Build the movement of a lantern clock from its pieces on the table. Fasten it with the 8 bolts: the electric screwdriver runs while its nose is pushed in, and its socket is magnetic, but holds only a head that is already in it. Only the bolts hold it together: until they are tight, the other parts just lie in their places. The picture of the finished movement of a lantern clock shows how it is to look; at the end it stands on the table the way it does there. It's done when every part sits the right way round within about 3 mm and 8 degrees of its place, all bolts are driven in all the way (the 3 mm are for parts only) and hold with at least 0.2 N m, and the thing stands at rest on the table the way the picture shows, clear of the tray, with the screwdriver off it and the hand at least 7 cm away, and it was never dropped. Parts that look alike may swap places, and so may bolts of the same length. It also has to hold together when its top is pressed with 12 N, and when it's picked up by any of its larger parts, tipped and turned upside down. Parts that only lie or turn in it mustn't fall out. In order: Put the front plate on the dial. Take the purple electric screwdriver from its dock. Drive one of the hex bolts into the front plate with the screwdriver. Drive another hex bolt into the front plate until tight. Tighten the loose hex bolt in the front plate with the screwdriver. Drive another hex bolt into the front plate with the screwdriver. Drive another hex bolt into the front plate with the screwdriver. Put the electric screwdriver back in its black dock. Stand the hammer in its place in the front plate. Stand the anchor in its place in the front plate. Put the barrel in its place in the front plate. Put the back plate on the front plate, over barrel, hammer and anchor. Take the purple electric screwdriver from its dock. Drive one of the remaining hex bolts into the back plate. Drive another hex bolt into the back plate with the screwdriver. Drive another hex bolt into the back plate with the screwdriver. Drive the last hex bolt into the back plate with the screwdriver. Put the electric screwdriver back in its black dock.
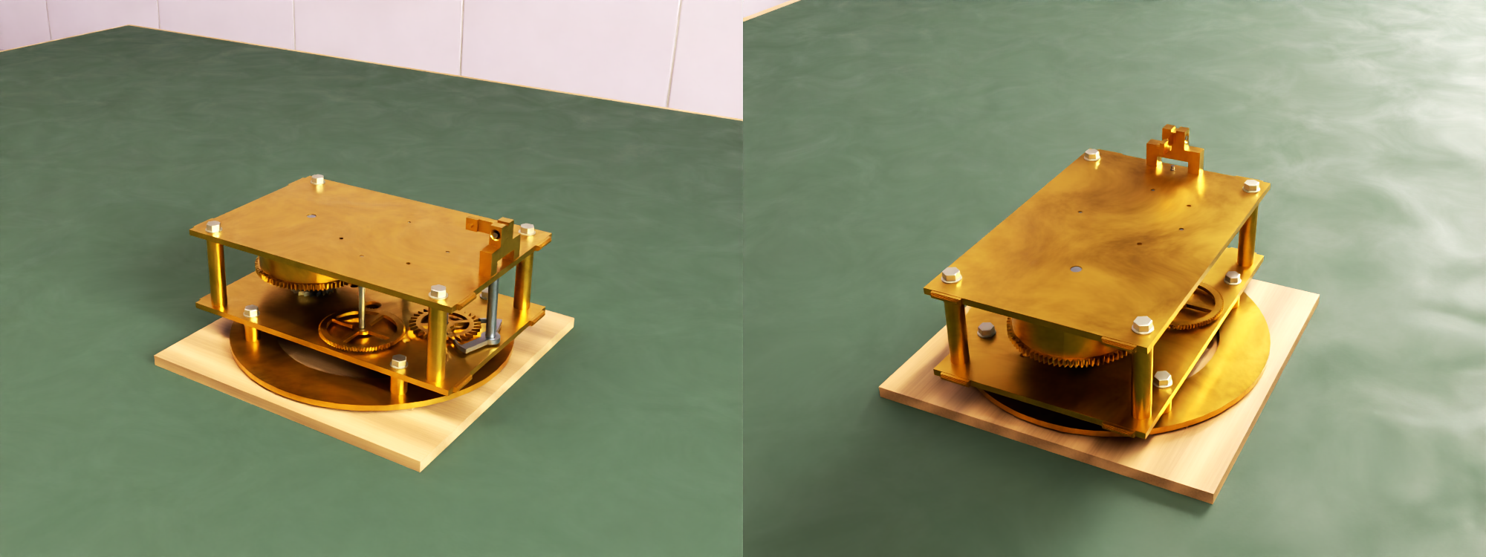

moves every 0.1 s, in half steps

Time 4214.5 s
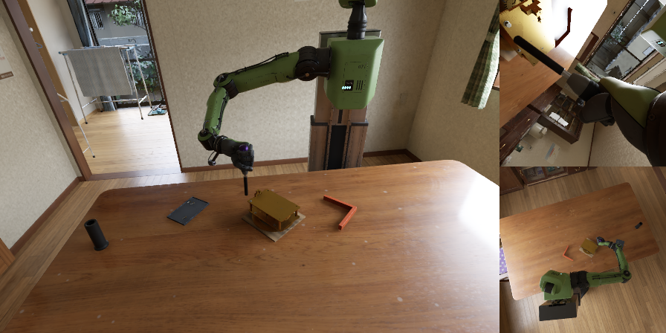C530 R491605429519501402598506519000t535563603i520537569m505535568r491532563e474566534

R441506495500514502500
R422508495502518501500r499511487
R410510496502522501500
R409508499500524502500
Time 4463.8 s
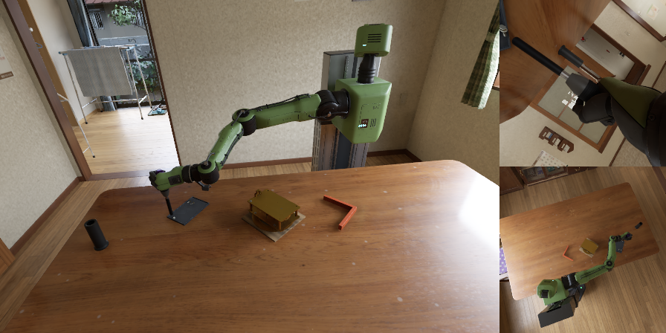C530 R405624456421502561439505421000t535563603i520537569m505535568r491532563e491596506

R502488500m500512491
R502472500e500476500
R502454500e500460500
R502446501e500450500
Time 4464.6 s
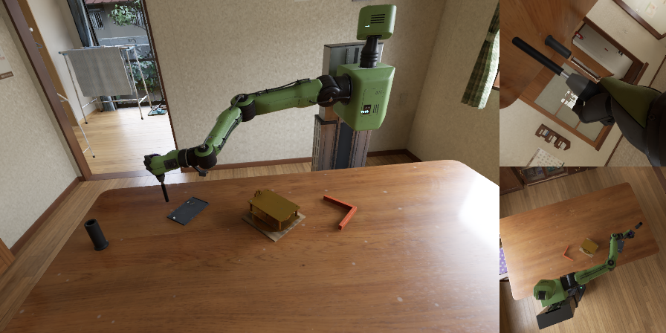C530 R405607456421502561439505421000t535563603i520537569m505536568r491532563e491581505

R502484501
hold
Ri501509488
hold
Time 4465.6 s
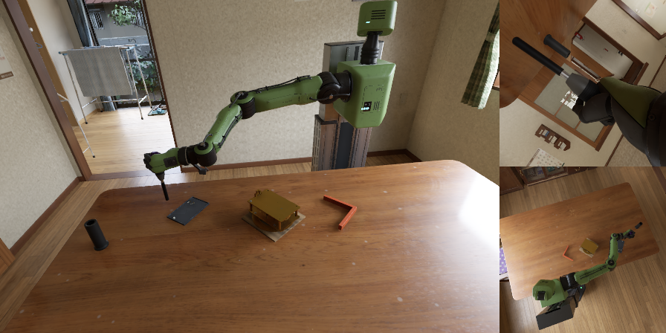C530 R405606456421502561439505421000t535563603i520537569m505536568r491532563e491578506

R502488500
R502474500e500478500
R502458500e500462500
R502446501e500450500
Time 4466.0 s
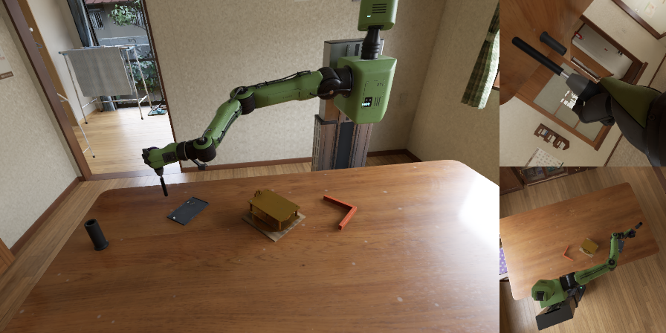C530 R405600456421502561439505421000t535563603i520537569m505536568r490532563e491574506

R500440502r499511489e500444500
R500442502e500444500
R502450500e500448500
R502464501e500460502
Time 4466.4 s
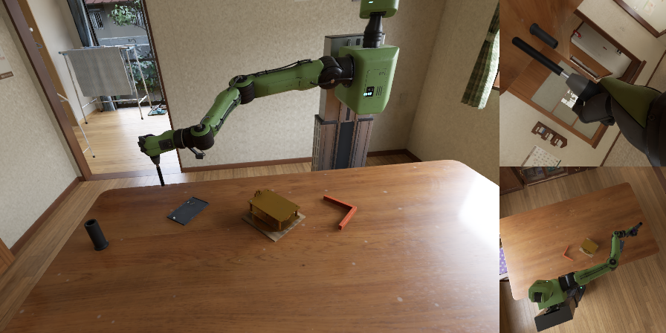C530 R405589456421502561439505421000t535563603i520537569m505536568r490532563e491563505

R502482501
Rr500511489
hold
hold
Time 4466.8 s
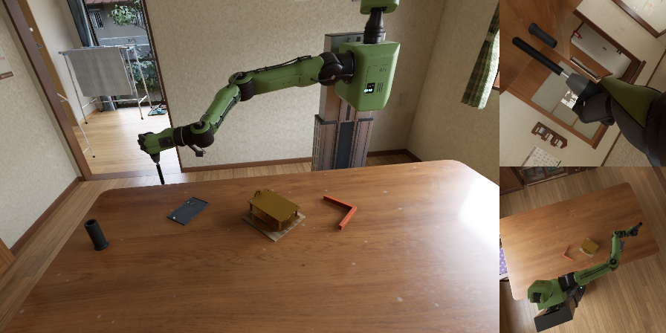C530 R405589456421502561439505421000t535563603i520537569m505536568r491532563e491560506

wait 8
Ri501509488
hold
Rr499511489
Rm501511491
hold
hold
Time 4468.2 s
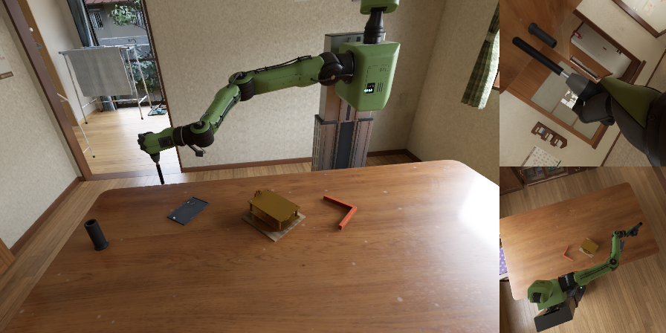C530 R405588456421502561439505421000t535563603i520537569m505536568r491532563e491560506

hold
Rm500511491
hold
Rm499511491
hold
hold
hold
hold
hold
Rr498511490
hold
hold
hold
hold
Rr499511489
hold
hold
hold
Rr500511489
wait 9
R503502497499500496500
R505508495499498494500
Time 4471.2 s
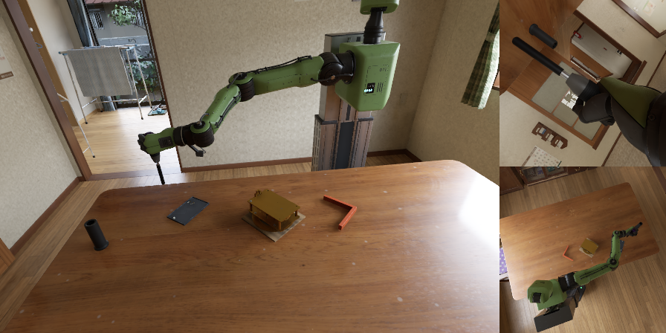C530 R405589456421503561439506421000t535563603i520537569m505536568r491532563e491561506

R512520489499498490500
R522532482502496485500
R535544468505494478500r499511489
R547552457510492473500
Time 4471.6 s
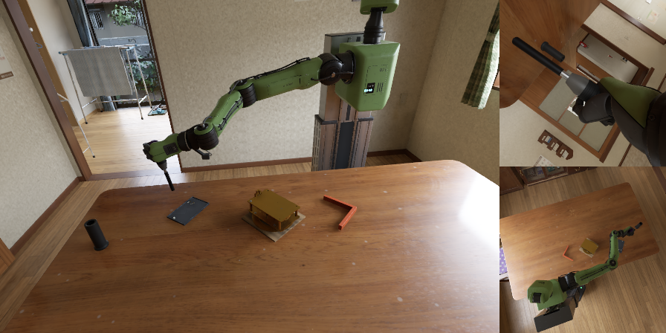C530 R410597451420511559443515419000t535563603i520537569m505536568r491532563e492567506

R553560449511488472500
R554564445514484474500
R552560443517480477500
R549556440519476479500
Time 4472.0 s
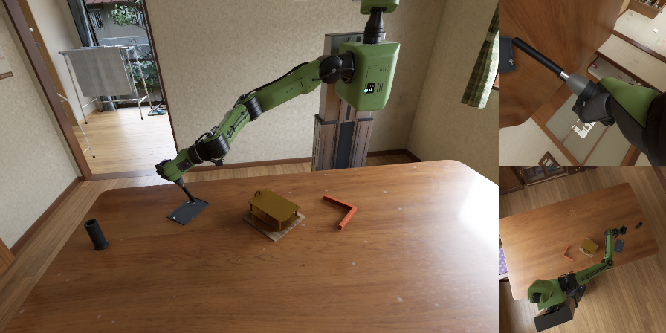C530 R421610439416519550458534416000t535563603i520537569m505536568r491532563e496580502

R544552439518472483500m501511491
R540548440517470487500
R535542442516468492500
R529540445515466496500
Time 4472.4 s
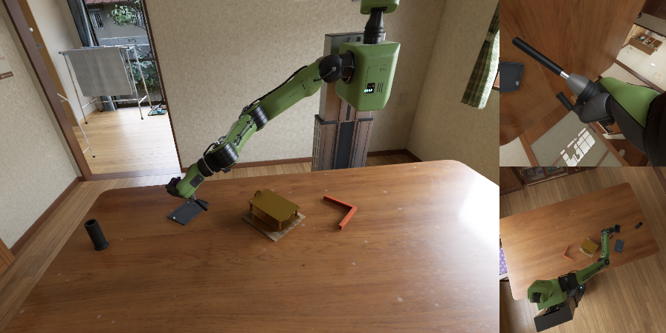C530 R428619427408520534479548415000t535563603i520537569m506536568r491532563e501589497

R528536447514466498500
R529532451515466500500m500511490
R527528454513466503500
R526530456512466505500m499511491
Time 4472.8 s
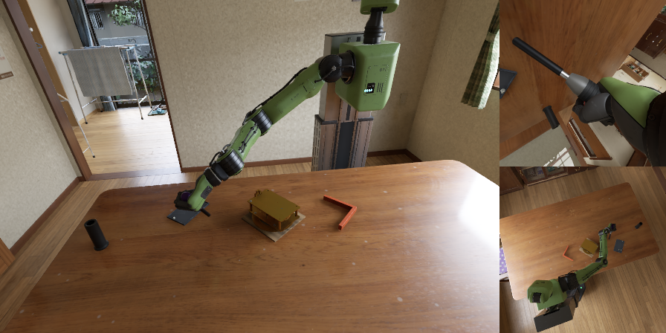C530 R433625416402516512499557418000t535563603i520537569m506535568r491532563e505594495

R523528461512466507500
R524528465511466510500
R521524470511466512500
R520524474509466512500
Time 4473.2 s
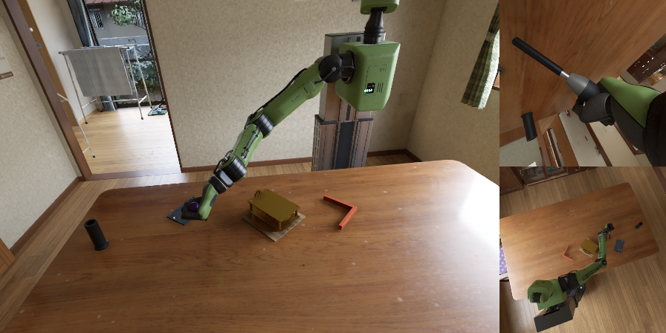C530 R437630409401508489513564424000t535563603i520537569m505536568r491532563e506597496

R519522479508466515500
R518520483508466515500r498512490
R515514486508468516500
R515514492508468516500
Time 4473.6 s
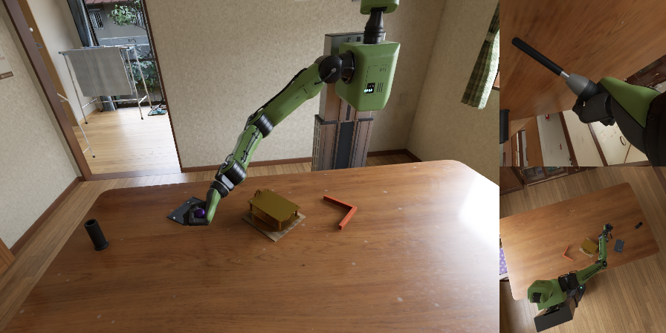C530 R439632404406498466523570433000t535563603i520537569m505536568r490532563e506598499

R515512496506468517500
R515510502506468517500
R516508506506468517500
R517508508509468518500r499511489
